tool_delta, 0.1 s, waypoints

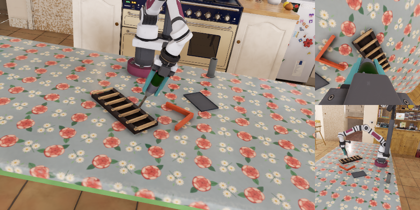R 36 506 942, -31 94 12, -95 -30 -6, 37. Camera 644, 6 51 86, 99 -12 0

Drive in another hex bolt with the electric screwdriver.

R497506485500500500463
